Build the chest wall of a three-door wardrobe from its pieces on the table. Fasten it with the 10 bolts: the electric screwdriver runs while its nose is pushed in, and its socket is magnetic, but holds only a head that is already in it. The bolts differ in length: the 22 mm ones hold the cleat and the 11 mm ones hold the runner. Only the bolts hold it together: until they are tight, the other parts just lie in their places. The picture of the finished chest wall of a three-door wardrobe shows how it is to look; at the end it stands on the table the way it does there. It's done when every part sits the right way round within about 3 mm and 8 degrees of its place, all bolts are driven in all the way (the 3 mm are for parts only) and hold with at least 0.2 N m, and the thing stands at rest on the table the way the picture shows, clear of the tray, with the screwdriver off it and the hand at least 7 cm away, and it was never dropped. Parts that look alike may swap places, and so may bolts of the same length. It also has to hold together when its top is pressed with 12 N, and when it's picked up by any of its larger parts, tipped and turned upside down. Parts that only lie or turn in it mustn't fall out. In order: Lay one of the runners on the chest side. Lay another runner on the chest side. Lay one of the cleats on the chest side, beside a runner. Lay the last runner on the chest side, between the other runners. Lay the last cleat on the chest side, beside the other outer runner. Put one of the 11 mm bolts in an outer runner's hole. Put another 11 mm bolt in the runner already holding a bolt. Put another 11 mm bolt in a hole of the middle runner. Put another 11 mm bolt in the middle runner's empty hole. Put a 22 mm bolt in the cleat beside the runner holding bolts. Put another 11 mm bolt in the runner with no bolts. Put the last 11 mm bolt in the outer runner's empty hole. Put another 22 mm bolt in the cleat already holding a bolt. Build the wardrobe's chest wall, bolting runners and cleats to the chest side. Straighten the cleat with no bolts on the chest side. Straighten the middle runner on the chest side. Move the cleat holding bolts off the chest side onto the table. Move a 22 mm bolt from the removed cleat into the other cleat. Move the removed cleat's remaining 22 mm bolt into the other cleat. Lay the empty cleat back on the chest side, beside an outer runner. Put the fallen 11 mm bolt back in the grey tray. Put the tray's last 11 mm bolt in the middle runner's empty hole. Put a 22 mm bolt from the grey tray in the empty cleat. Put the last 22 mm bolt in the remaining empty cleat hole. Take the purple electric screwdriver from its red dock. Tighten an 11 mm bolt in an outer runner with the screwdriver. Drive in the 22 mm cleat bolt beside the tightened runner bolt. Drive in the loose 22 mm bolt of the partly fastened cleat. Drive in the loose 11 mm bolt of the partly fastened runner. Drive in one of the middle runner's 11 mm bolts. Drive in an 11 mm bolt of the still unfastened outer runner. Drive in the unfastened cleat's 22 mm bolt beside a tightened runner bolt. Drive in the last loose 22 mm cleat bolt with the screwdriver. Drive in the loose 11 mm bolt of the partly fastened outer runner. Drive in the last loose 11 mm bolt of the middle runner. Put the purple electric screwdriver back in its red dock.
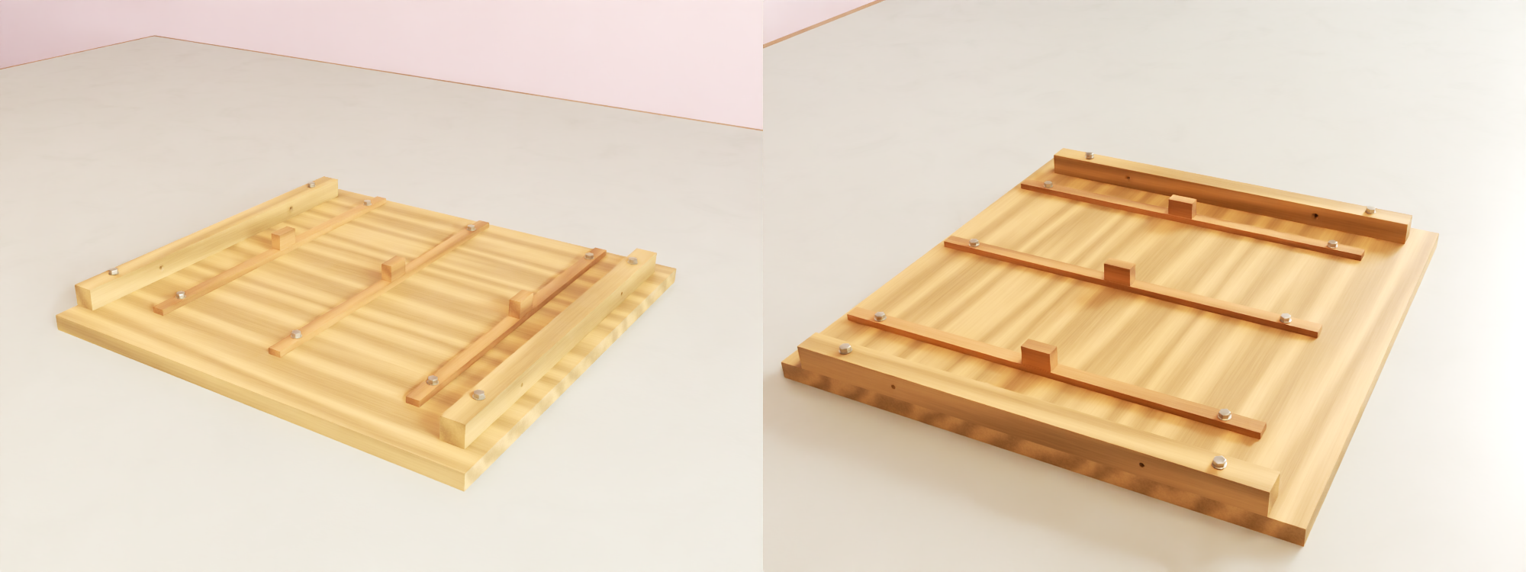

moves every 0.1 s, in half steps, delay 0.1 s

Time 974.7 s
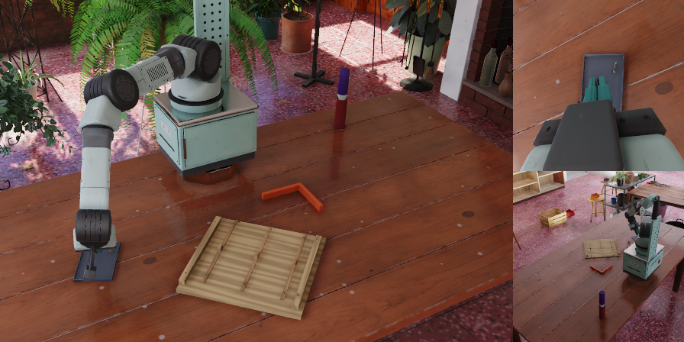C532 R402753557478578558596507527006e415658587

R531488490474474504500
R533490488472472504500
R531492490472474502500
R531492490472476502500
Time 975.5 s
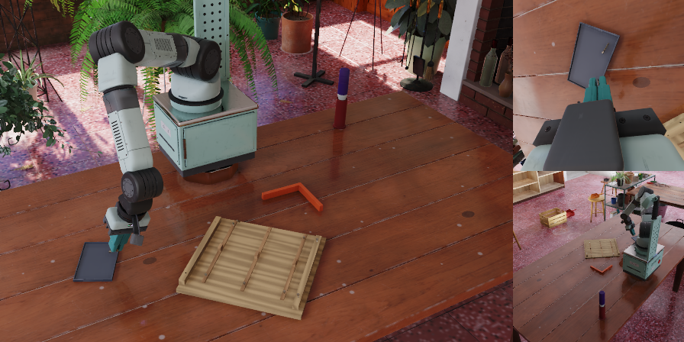C532 R416749552461591512580527554006e421632593

R535492490473476488500
R539494487475476486500
R537496489477476482500
R537498491479476479500
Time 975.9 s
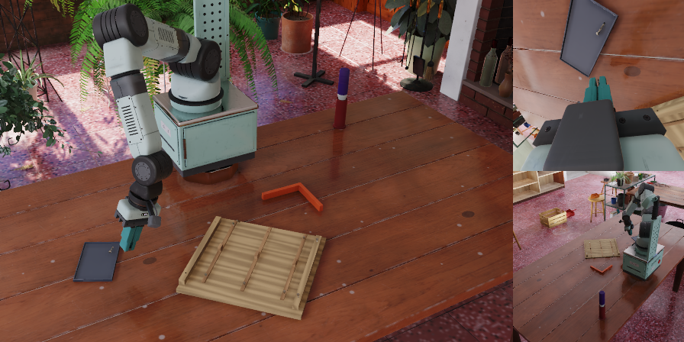C532 R424748550469594487572532562006e423624597

R535498491482478477500e473490522
R535498490484478475500
R535500488486476473500
R535502488490476471500
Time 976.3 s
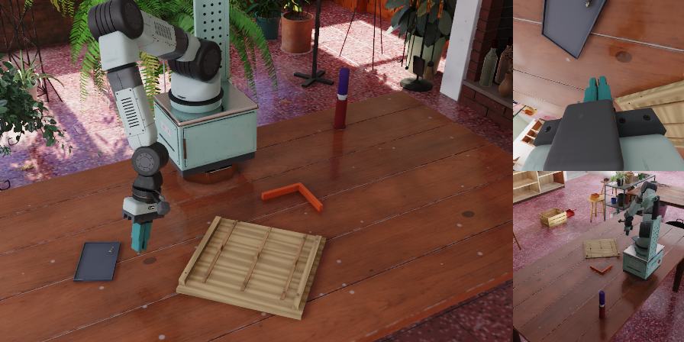C532 R431747548488595471566530569006e418621601

R535502490494476470500
R533502490496476470500
R531502490496476470500
R529498488498476472500
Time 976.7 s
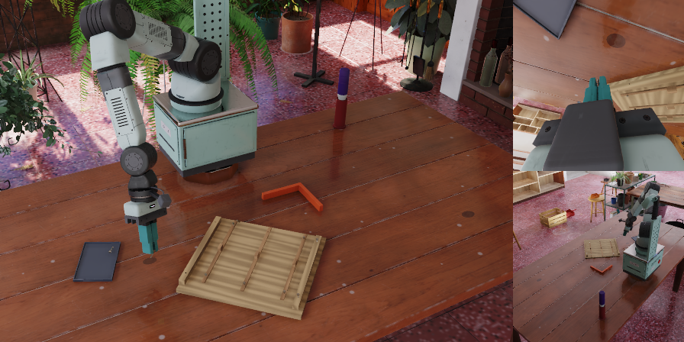C532 R439748546513593466558521579006e415622602

R529498490500476474500
R530502494502476474500
R530508494502474472500
R532510492502472472500
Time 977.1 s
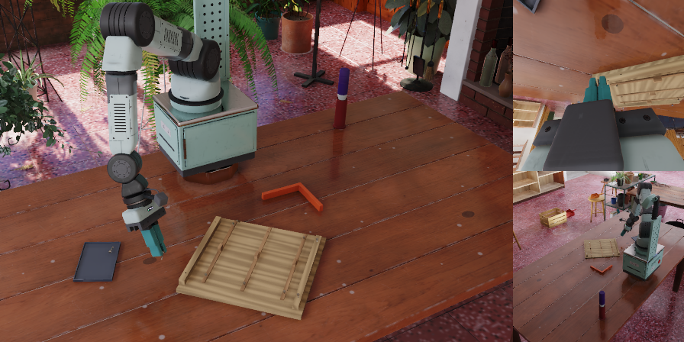C532 R445748544536588470546511588006e427622596

R530514494502476476500
R528516496502478478500
R518518499503486484500
R510518499501492492500
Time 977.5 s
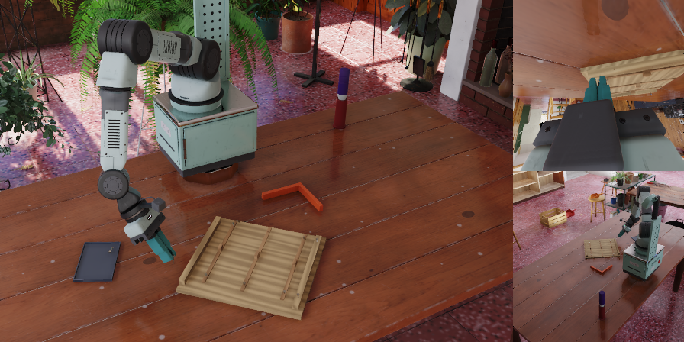C532 R451751543556580481530502595006e425631591

R504512500
hold
R500502500
hold
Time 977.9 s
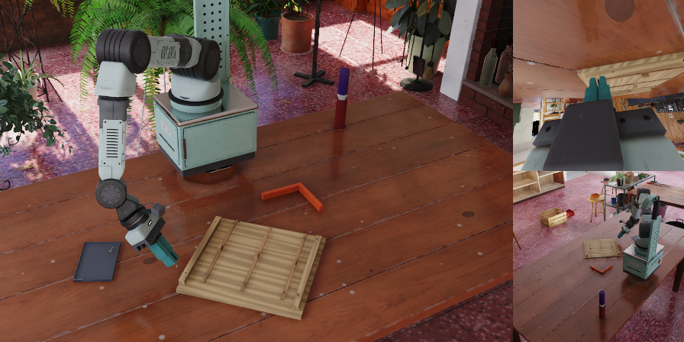C532 R452753543560578483527500596006e424635590

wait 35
R502500500
R508500497
R514500493
R519502491
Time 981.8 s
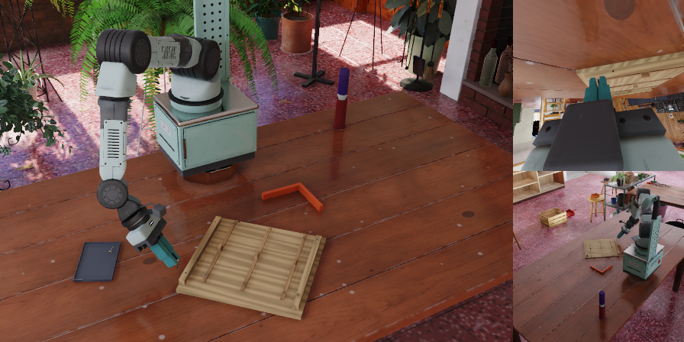C532 R453753543560578483527500596006e425635590

R521504490
R518506493
R514506493
hold
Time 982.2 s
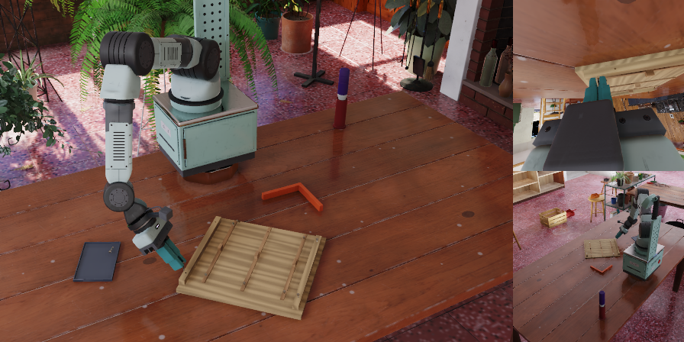C532 R457754541560578483527500596006e427636589

hold
hold
R500500500
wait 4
R500502500
R500504500
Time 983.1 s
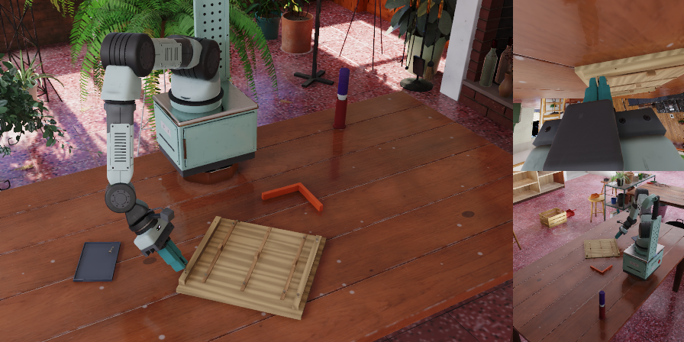C532 R458755541560578483527500596006e427636588

R500504500
R500504500
R500504500
R500504500
